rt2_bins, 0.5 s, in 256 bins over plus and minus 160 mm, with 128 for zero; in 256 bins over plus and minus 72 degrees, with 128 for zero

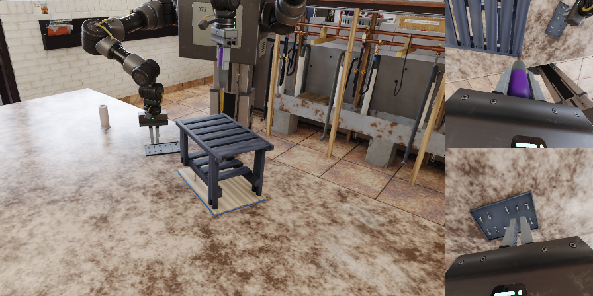R 412 -151 44, 0 0 -100, 55 -83 0, 9. L 402 130 377, 0 -1 -100, -71 -71 0, 33. Base. Camera 1478 517 624, -85 -30 -44, -35 94 3

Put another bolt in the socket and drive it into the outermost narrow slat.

0 128 128 128 128 128 128 233 128 128 128 128 128 128 255 128 128 128
